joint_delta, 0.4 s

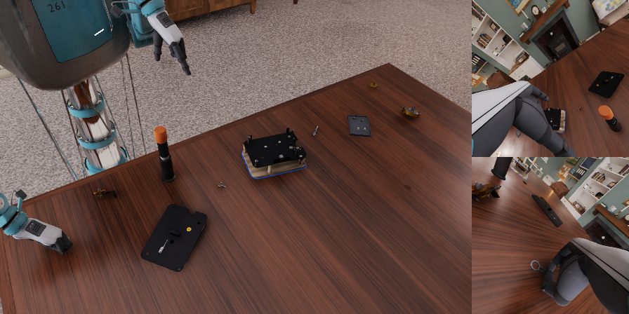R joints 3 21 11 51 77 -40 -84, 370 -395 758, 10 5 -99, 91 39 11, 0, tips 18 39 106, 19 51 108, 6 45 63. L joints 22 -6 -29 128 -15 -115 20, 402 82 1141, 0 0 -100, -100 0 0, 72, tips 15 12 123, 15 -105 124, 6 -43 74. Torso joints 485. Base. Camera 1089 -525 1698, -42 55 -72, 79 61 0

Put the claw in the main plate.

R469512493575467493582500t501507496i501495497m500500500 L475525490514509554547482t500488501i500518497m500500499 T499 B500500500
